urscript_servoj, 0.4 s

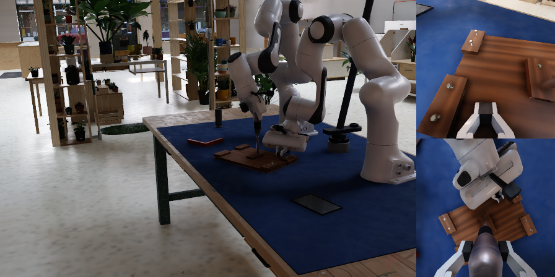R joints 26 7 14 130 14 62 -149, 397 -36 199, -37 0 -93, 0 100 0, 34. L joints 66 31 5 132 -65 62 -17, 314 14 30, 65 49 -58, 60 -80 0, 0. Camera 1181 1678 610, -30 -92 -26, -95 32 -3
servoj([0.4511, 0.1149, 0.2378, 2.2632, 0.2376, 1.0772, -2.5946]) # right
rq_move(147) # right
servoj([1.1489, 0.5412, 0.0791, 2.3117, -1.1348, 1.0904, -0.2957]) # left
rq_move(255) # left

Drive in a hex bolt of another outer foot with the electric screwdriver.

servoj([0.4512, 0.1261, 0.2381, 2.2641, 0.2376, 1.0657, -2.5969]) # right
rq_move(255) # right
servoj([1.1479, 0.5494, 0.0776, 2.3113, -1.1382, 1.0839, -0.2914]) # left
rq_move(254) # left
